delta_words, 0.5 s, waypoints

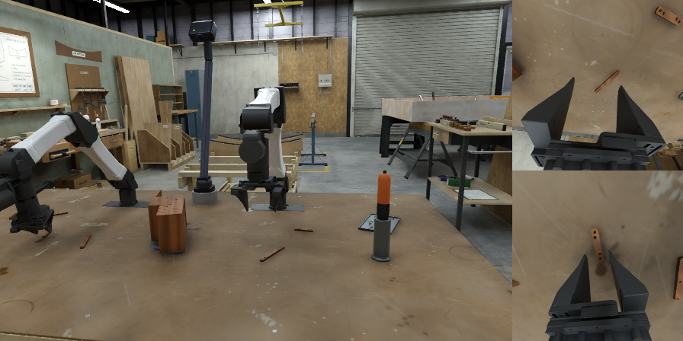R -679 397 1062, -2 98 22, 98 -2 18, 37. L 4 310 949, -2 100 -5, 99 1 -17, 75. Camera 419, -1 21 98, 100 3 0

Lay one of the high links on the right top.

R down 8 away 2 tipaway 1 open 1
